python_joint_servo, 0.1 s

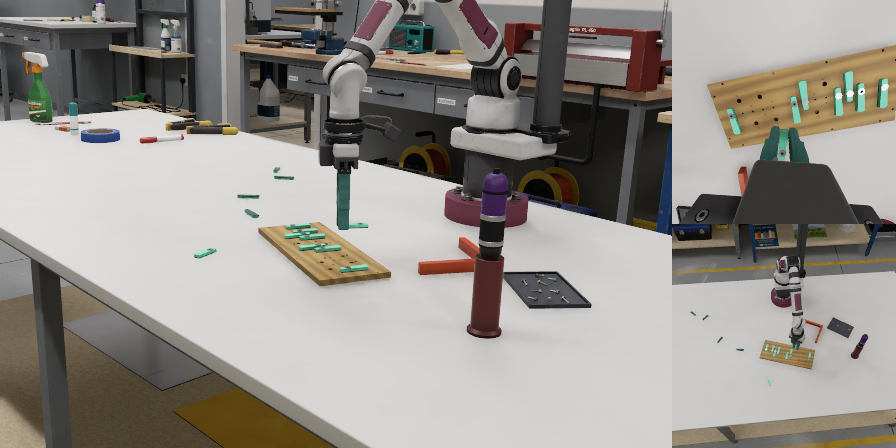R joints -4 41 96 -13 51 25, 429 29 831, -1 1 -100, -57 -82 0, 13. Camera 1346 1030 1213, -64 -71 -27, -75 66 2
arm.servo_j([-0.063, 0.712, 1.677, -0.221, 0.889, 0.434])
arm.gripper.move(0.013)

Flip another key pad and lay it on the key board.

arm.servo_j([-0.066, 0.858, 1.432, -0.246, 0.997, 0.209])
arm.gripper.move(0.009)
